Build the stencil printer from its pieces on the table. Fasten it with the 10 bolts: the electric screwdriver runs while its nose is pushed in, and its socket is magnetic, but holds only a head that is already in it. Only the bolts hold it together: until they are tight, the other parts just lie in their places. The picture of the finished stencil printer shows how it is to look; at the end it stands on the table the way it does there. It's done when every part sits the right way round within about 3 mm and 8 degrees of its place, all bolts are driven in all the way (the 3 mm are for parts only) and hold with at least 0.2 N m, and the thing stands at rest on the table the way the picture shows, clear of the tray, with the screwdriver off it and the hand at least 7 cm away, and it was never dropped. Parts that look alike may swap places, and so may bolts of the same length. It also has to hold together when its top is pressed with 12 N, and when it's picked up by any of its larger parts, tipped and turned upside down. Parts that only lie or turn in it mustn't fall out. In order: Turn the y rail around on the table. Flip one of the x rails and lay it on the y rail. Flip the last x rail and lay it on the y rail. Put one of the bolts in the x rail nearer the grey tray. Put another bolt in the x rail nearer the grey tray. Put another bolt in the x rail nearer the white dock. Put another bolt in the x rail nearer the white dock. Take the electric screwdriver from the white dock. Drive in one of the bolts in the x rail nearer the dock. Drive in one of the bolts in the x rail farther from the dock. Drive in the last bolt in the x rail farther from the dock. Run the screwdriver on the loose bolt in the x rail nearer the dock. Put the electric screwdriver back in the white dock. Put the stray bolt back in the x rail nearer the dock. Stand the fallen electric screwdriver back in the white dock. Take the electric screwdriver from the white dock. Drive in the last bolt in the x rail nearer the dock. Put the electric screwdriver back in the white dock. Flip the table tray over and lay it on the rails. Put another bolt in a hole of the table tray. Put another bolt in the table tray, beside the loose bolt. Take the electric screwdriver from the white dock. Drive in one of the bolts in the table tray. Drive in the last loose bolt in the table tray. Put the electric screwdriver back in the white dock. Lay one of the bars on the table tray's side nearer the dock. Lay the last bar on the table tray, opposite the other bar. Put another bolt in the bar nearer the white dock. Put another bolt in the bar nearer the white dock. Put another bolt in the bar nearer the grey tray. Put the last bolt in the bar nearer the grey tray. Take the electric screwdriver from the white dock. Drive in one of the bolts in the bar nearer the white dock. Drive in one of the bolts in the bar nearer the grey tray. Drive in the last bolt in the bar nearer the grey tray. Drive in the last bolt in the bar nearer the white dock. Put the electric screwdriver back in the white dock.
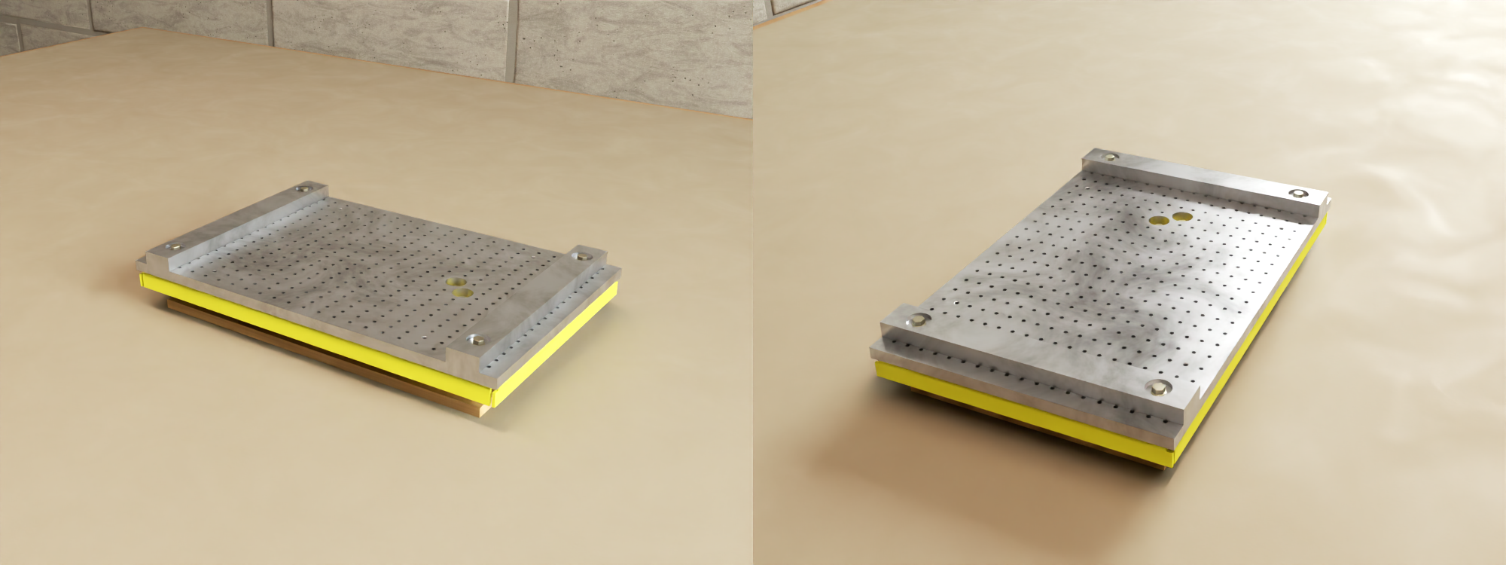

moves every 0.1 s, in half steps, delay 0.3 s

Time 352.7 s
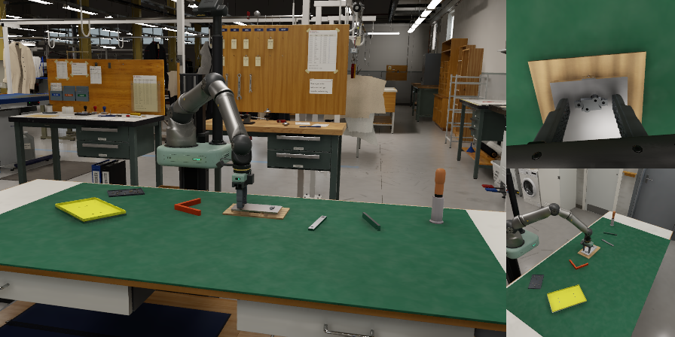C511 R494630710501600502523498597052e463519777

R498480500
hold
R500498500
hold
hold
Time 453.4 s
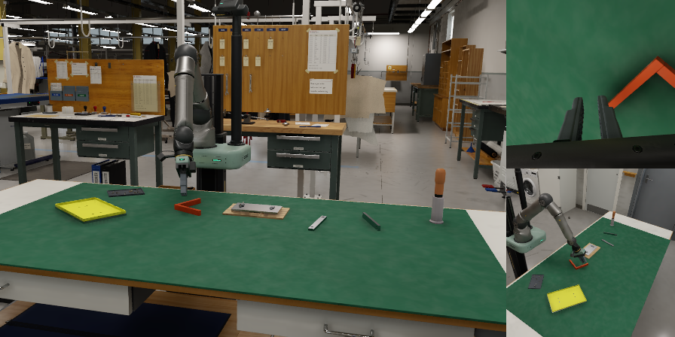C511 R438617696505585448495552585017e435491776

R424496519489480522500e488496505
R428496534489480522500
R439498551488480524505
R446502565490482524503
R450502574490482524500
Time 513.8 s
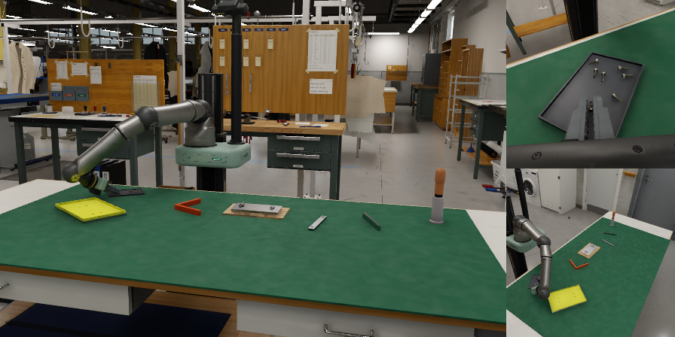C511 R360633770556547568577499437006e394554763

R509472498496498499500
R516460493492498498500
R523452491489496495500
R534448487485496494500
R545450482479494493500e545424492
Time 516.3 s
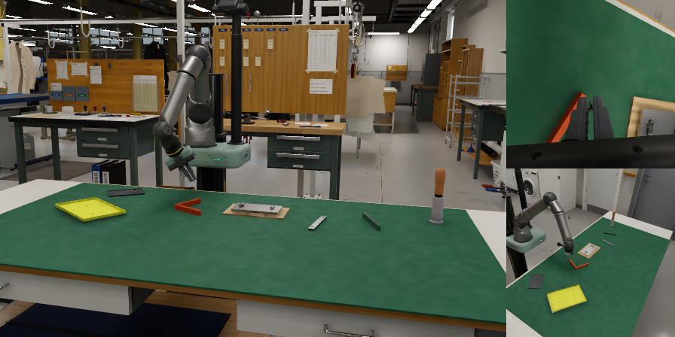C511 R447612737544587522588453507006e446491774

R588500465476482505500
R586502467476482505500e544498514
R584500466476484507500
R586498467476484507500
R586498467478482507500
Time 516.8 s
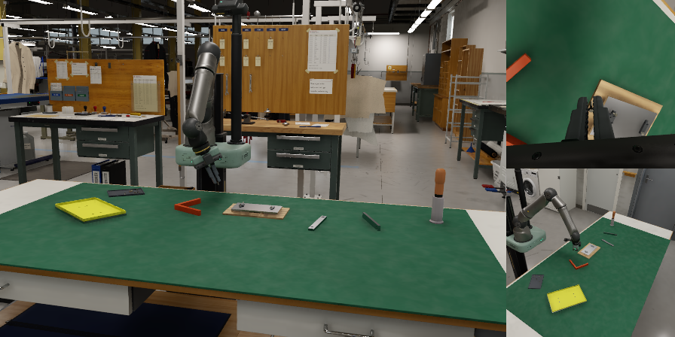C511 R472612727538592508586461532006e458488779

R585500469477482509500
R588500467477482509500
R586502467477482509500e559516512
R583508468479482511500
R579514471481484512500
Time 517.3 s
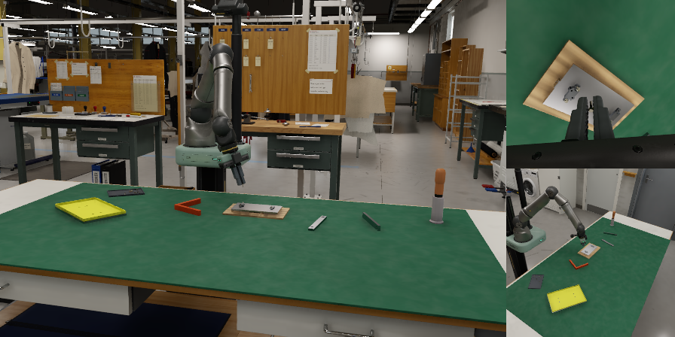C511 R496612718531595493581477554006e470489783

R566522472484486508500
R555528476486488507500
R541534483488490505500
R529534490493494504500
R514530493
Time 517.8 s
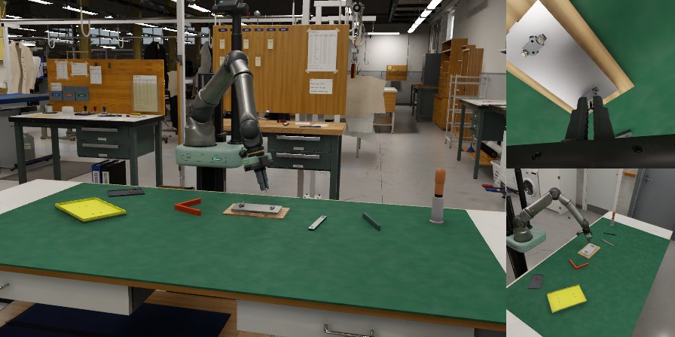C511 R517616710524595481573495568006e486496785

R505526497498500500500
R500518498
R500512500
hold
hold
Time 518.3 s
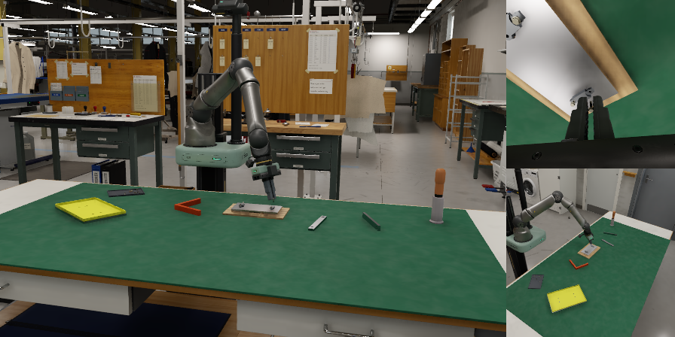C511 R522624707523595477570501571006e491504782

hold
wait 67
R500504500500500502500
R500506500499498504500
R500508500499498504500
R498510500499500504500
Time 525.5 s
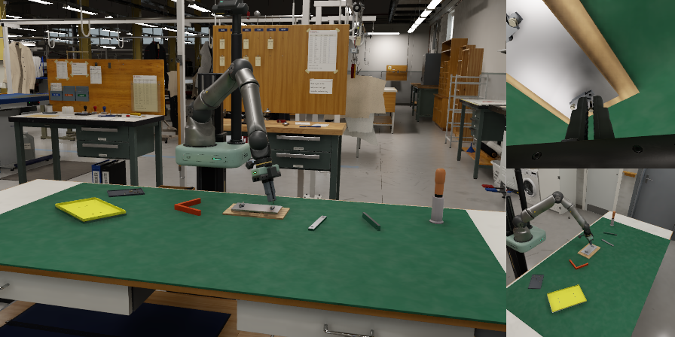C511 R523625707523595477570501571006e491504782

R498510500
R500508502500500502500
hold
R500504500
hold
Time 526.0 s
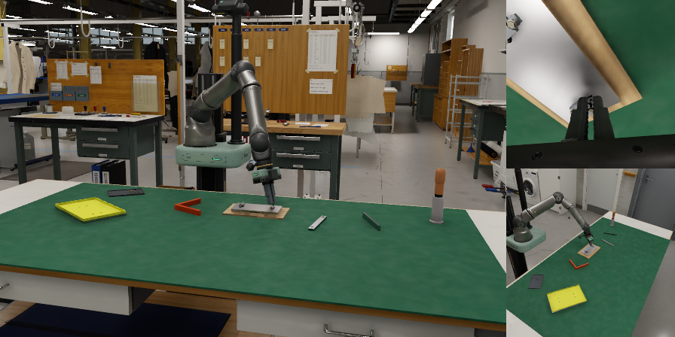C511 R522627707520595476570503572006e493506782

R500502500
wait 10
R500502500
hold
R500502500
R500504500
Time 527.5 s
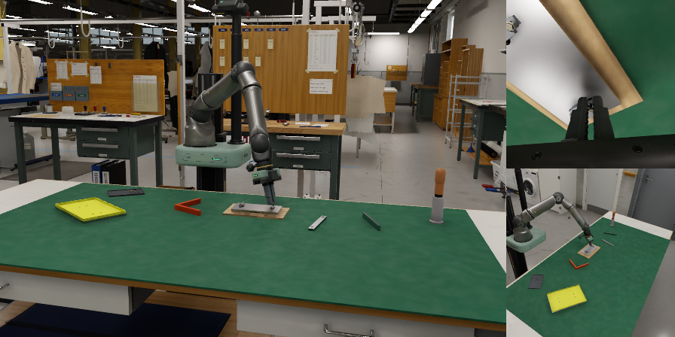C511 R522628708519595476570504572006e494507782

R500506500
R500506500
hold
hold
hold
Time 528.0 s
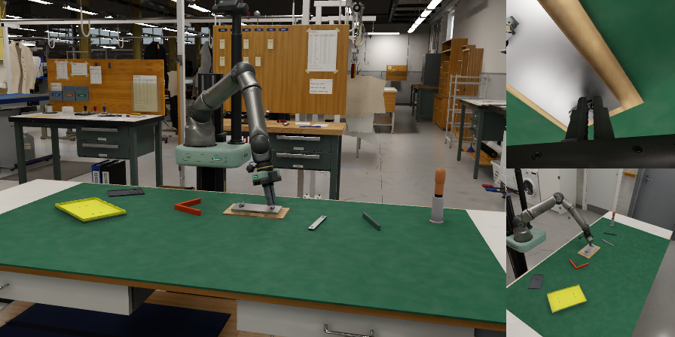C511 R522629708519595476570504572006e494508781

hold
hold
hold
hold
hold
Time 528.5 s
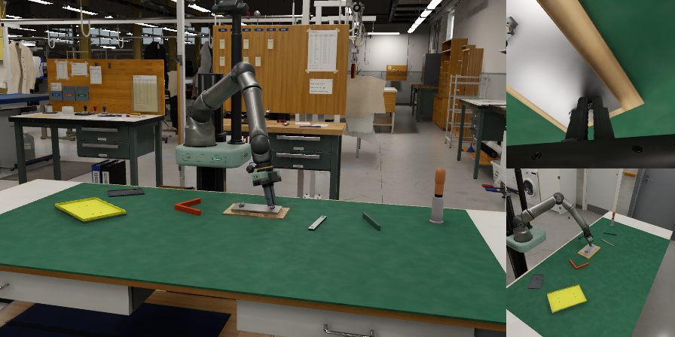C511 R522630708519595476570504572006e494508781

R500500502502500500514
R500500502502500500505
hold
hold
hold
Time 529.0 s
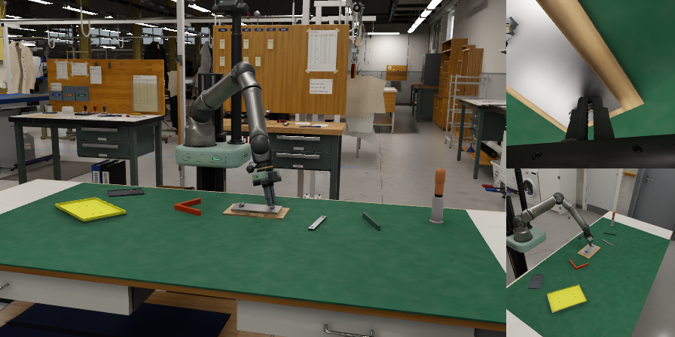C511 R522630708519595477570503572011e494508781

R499486498
R499472498
R500464500
R500468502
R500480500
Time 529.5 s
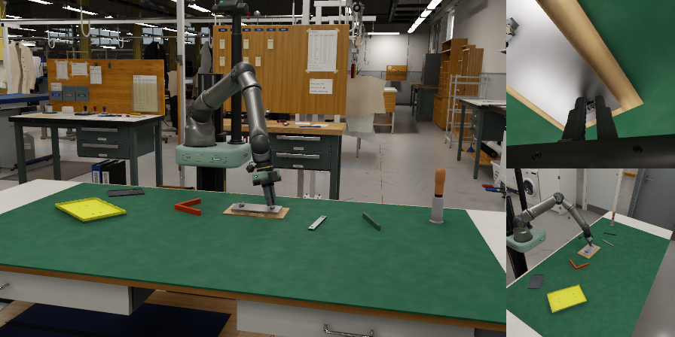C511 R522629708519595477570503572011e494507782

hold
R500500500
hold
hold
hold
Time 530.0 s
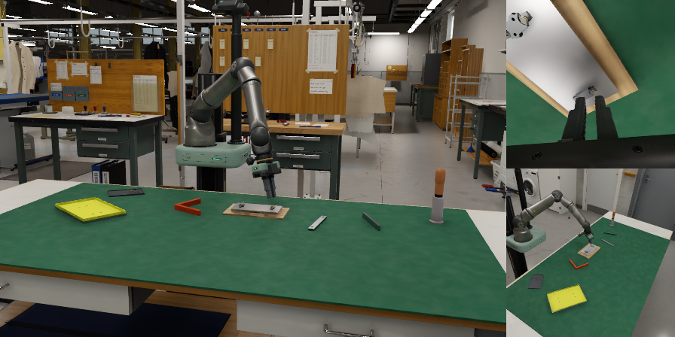C511 R522622707519595477570503572011e493503784

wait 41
B500503500
B500509500
B500517500
B500526500
B500534500
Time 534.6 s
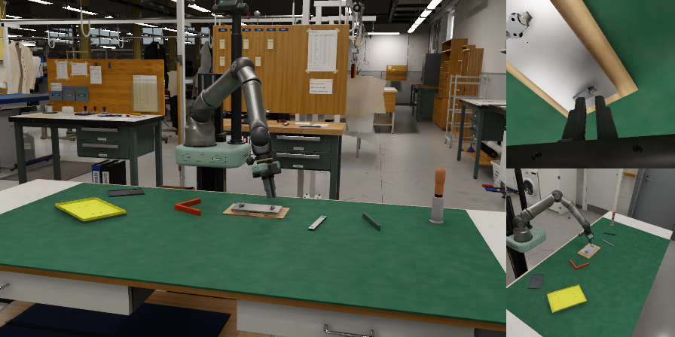C511 R522622707519595477570503572011e493503784

B500540500
B500547500
B500552500
B500557500
B500561500
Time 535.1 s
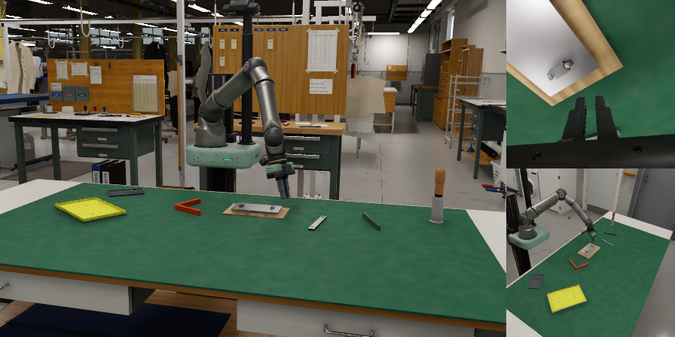C511 R537622704519595477570503572011e509503780

B500565499
B500567499
B500568500
B500568500
B500568500
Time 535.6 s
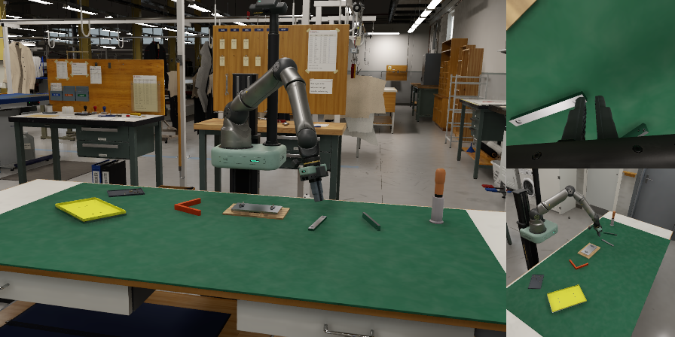C511 R569622696519595477570503571011e540503773

B500566500
B500564500
B500560500
B500555500
B500550500
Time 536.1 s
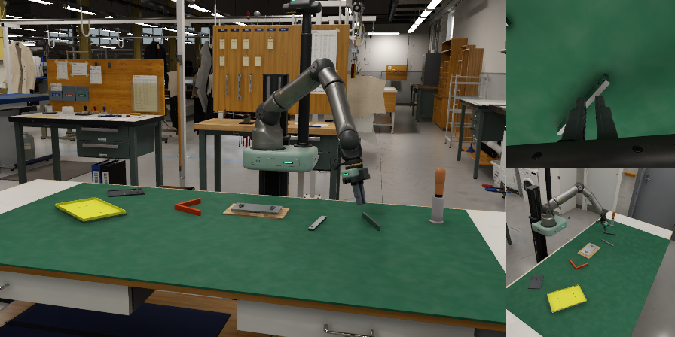C511 R606622687519595477570503571011e577503763

B500544500
B500537500
B500530499
B500523499
B500515500
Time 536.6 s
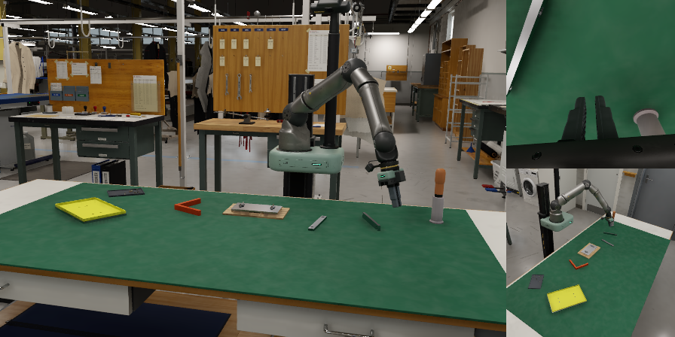C511 R635622679519595477570503571011e606503756

hold
hold
hold
hold
hold
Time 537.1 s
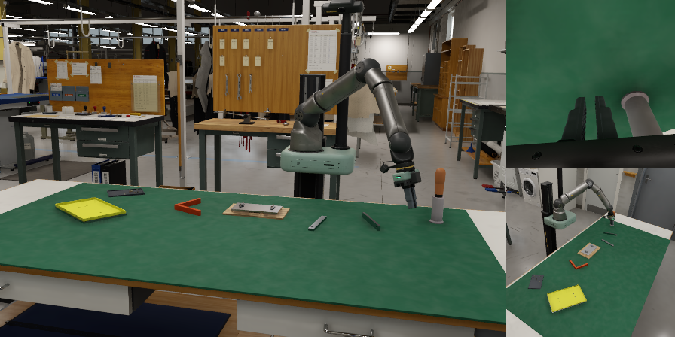C511 R646622677519595477570503571011e617503753

hold
hold
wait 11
R500498500500500500505
R500490500501498502500
R500478500501494504500
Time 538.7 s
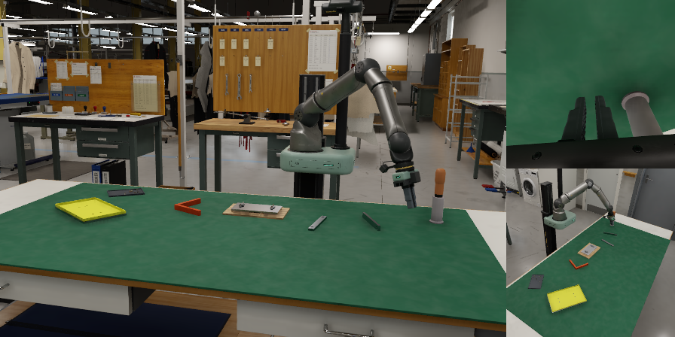C511 R645622677519595477570503571011e617503754

R500464500503488507500
R498448501504484509512
R498432501505480512500
R499422504507476512511
R499412504509472514500
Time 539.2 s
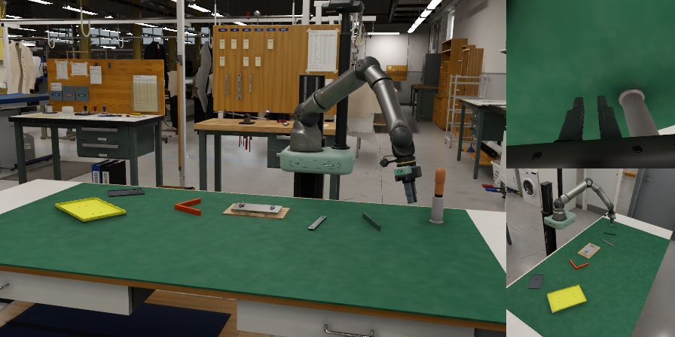C511 R645616677517596480565505576027e617501755

R497406505511470515510e496480518
R499406504511470515500
R506414501511472513507
R518428502510476511500
R532446503508482508504
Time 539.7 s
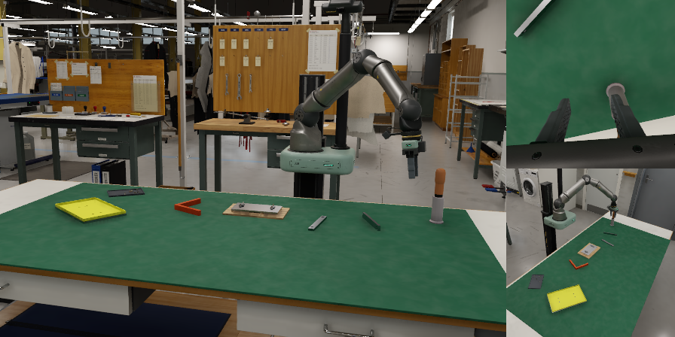C511 R645592678508599491543505590049e616494761

R548460505506486508500
R554472505503490505500
R561486504
R561496502502498500500
R553502500
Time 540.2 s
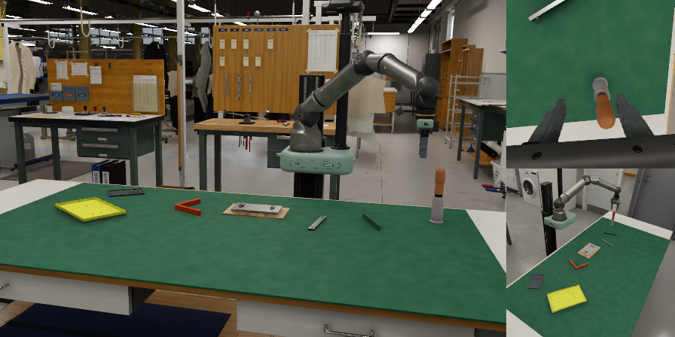C511 R653575679500600499524501597060e617495761

R541502501
R528502503
R516502502
R506500499
hold
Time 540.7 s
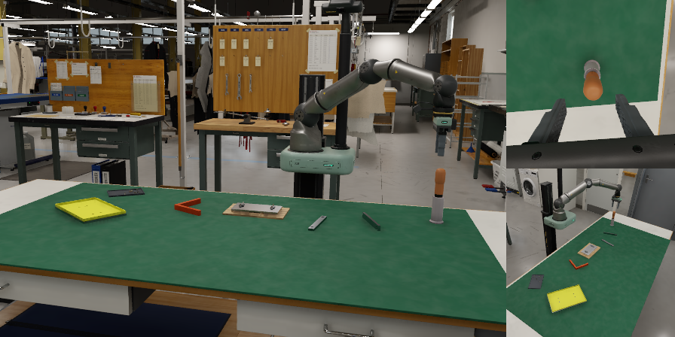C511 R667574680499600500523500597060e622504758

hold
hold
R500500500
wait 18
R500500500500500500503
R500510500
R500522500498500500492
R502538500
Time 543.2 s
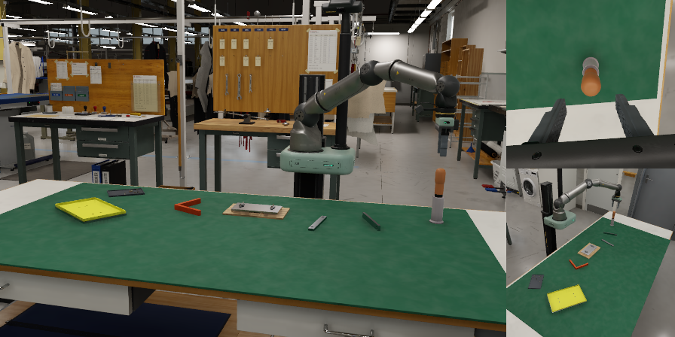C511 R669574680500600500523500597060e623505757

R504552501500500500489e515516499
R502560499
R502560499
R500554500
R500548500
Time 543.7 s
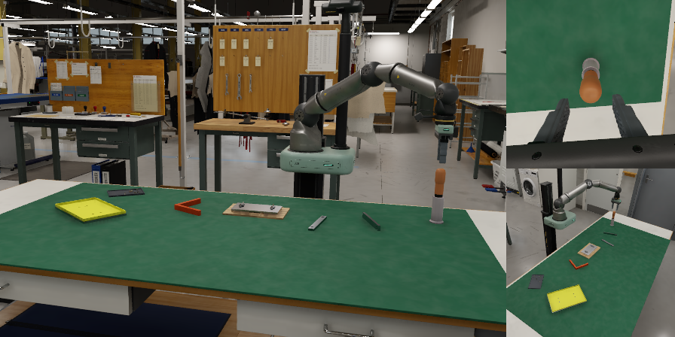C511 R669583680500600499523501597052e624507758

R498538500
R498532500
R500520500
R502512500
hold
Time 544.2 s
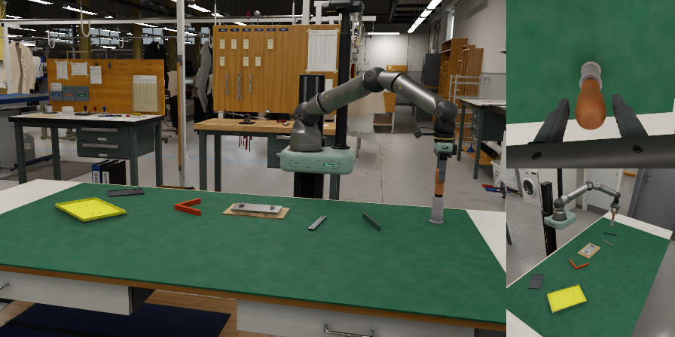C511 R669597680500600499523501597052e626512756

hold
R500500500
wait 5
R500500500500500500460
R500500500500500500460
R500500500500500500463
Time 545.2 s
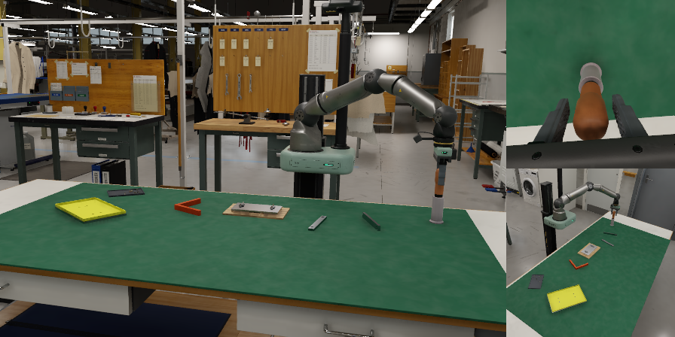C511 R669600680500600499523501597052e627513755

hold
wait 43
R500496500
R500490500
R498476500
R498462500
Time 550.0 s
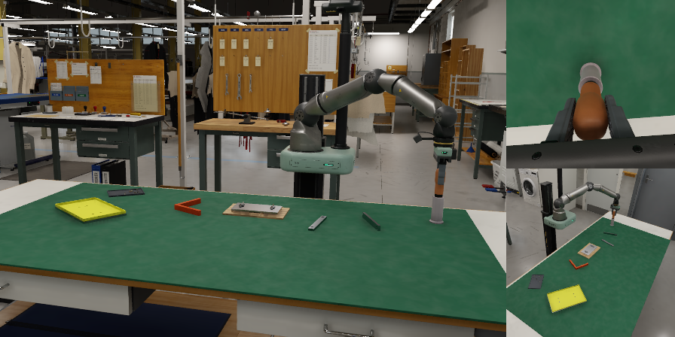C511 R669600680500600499523501597034e627513755

R500444498
R502430499
R500420498e494482507
R498418500
R483430504
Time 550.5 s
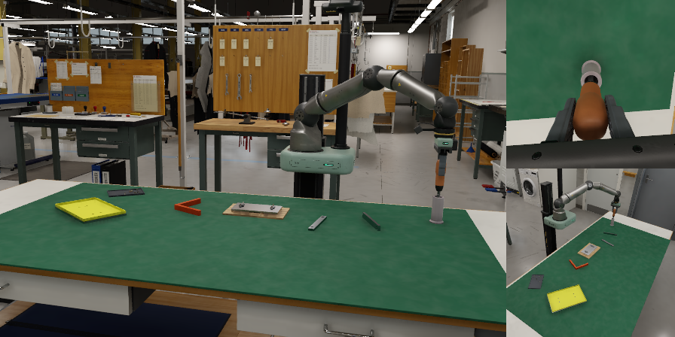C511 R669590680500600499523501597034e625510756

R464446506
R442464509
R426480509
R411490504
R402496496
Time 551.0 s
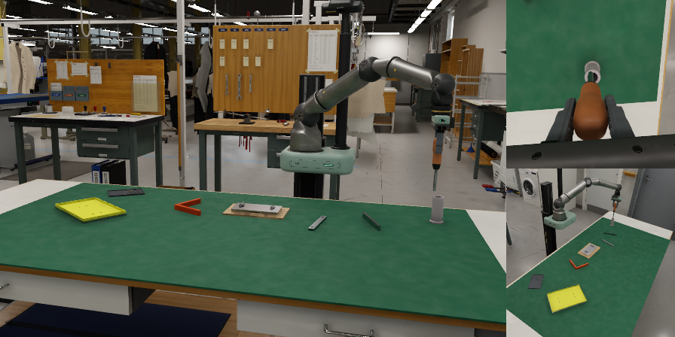C511 R664572680500600499523501597034e622502759

R400498489e464470504
R401496485
R401496485
R399498484
R399500482
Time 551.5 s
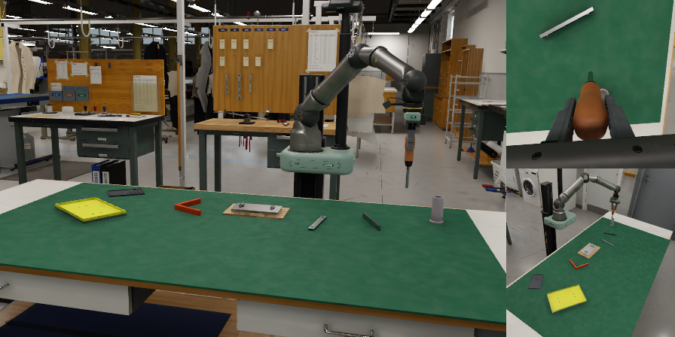C511 R638570679500600499523501597034e611489763

R401498483
R401500485e467490490
R404502490
R408510497
R412522508
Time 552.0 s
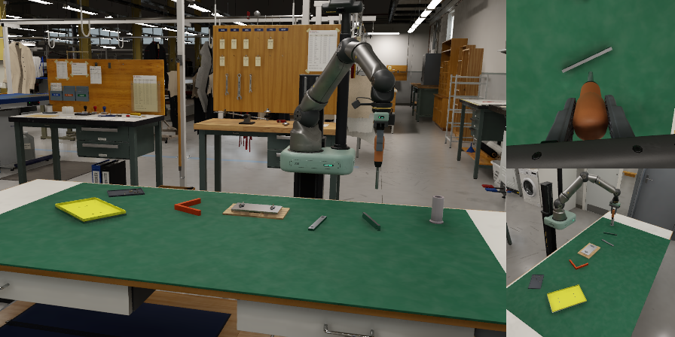C511 R610570675500600499523501597034e599483761

R418532524
R423534537e477484511
R424528544
R422522543
R415516539
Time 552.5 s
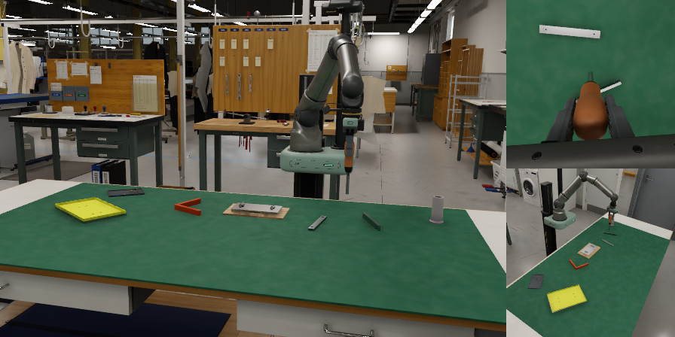C511 R587575676500600499523501597034e590480760

R411512539
R410512541e468488507
R410510541
R412508541
R414506541
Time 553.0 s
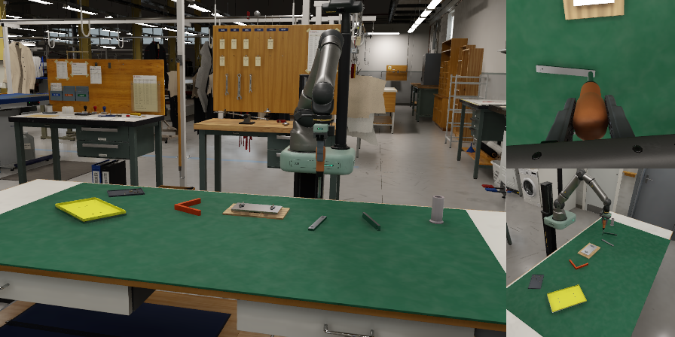C511 R562582689500600499523501597034e581475763

R419506540
R423506537
R431506533e475498500
R440506529
R458504521
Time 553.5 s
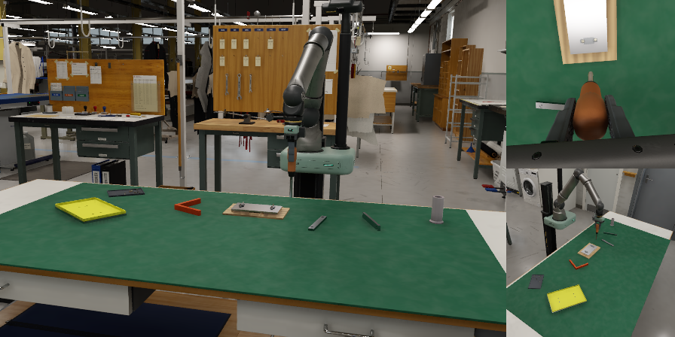C511 R538585700500600499523501597034e571472766

R474502512
R490500506
R498500501
hold
hold
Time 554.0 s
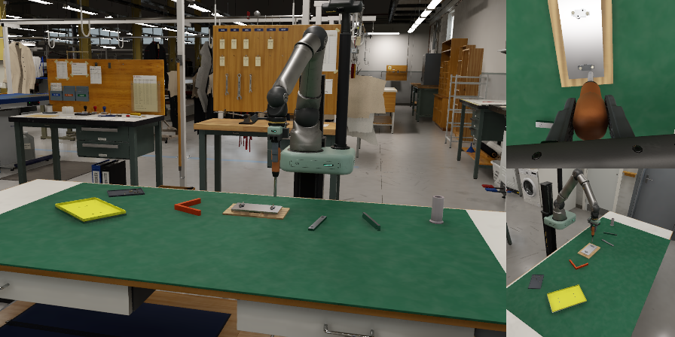C511 R525586706500600499523501597034e565472766

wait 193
R500504502
R499510504
R497518505
R497524505
R497522505
R497516505
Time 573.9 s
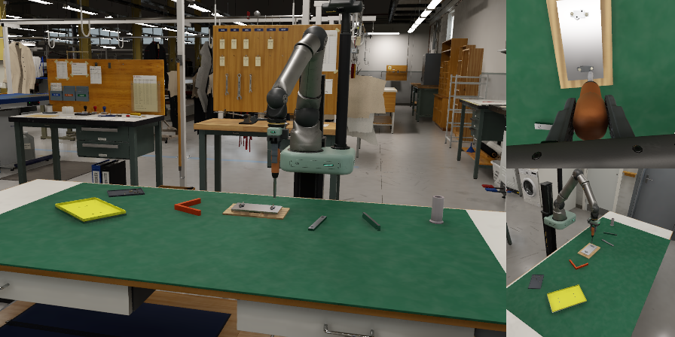C511 R525588706500600499523501597034e565472765

hold
R500500500
hold
hold
hold
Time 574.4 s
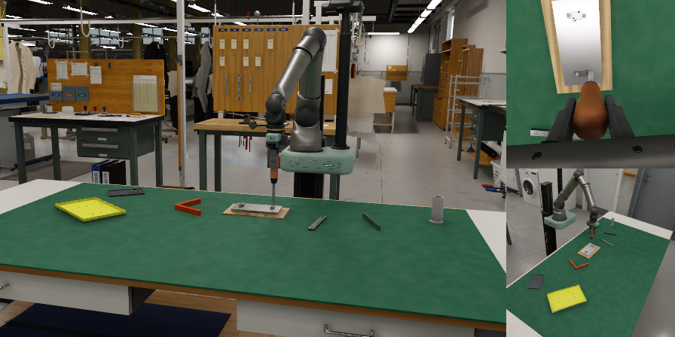C511 R524593707500600499523501597034e564474763

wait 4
R500500500
R498502500
R499504498
R500504498
R500502498
R499502498
hold
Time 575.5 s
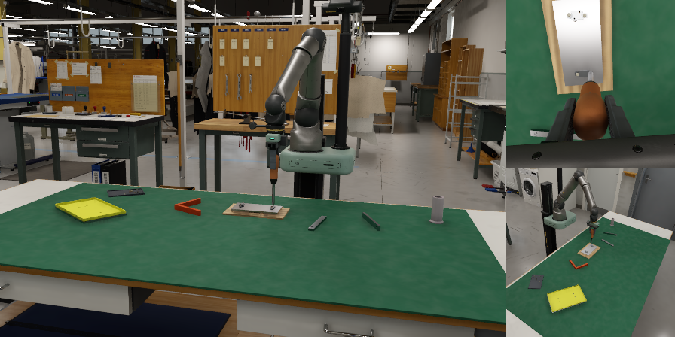C511 R524594707500600499523501597034e564474762

R500502500
hold
hold
R500500500
R498502500
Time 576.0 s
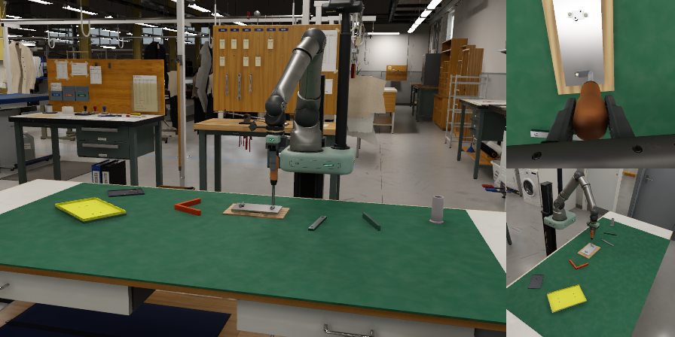C511 R524594707500600499523501597034e563475762

hold
R498504500
hold
R500504500
hold
R500506500
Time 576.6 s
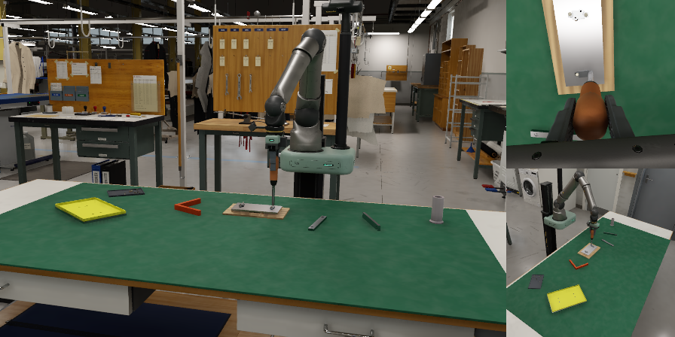C511 R524595706500600499523501597034e563475761

hold
R500506500
hold
R500506500
R500508500
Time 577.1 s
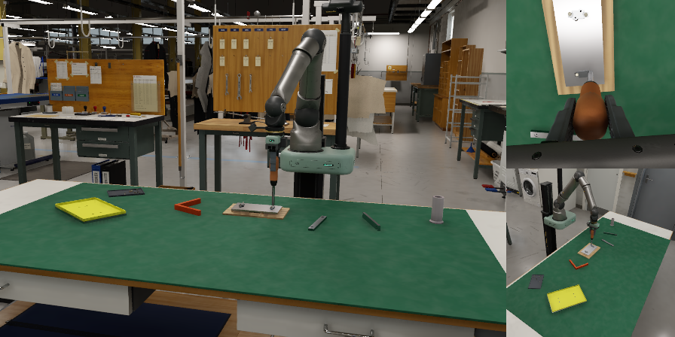C511 R524595706500600499523501597034e563475761

hold
hold
R500508500
hold
hold
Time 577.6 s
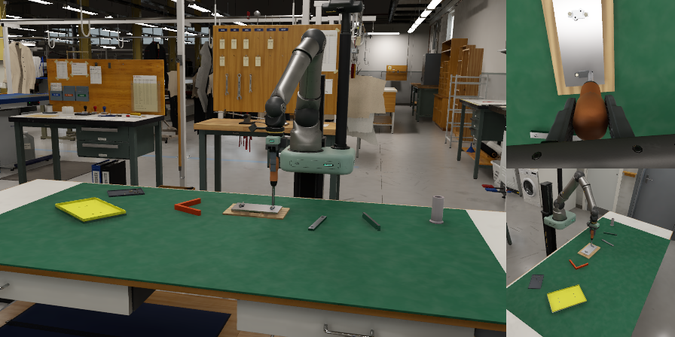C511 R524595706500600499523501597034e563475761

hold
hold
R500508500
hold
hold
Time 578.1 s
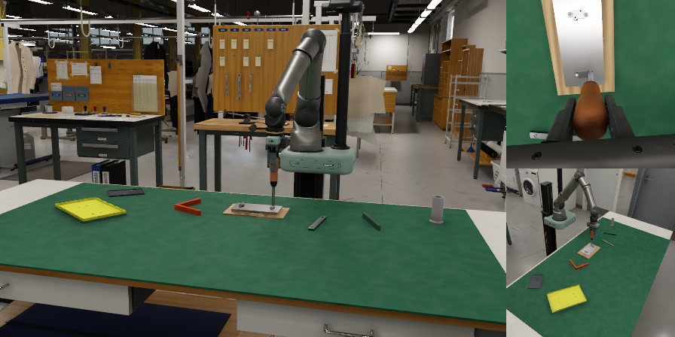C511 R524596706500600499523501597034e563475761

R500508500
hold
R500508500
R500508500
hold
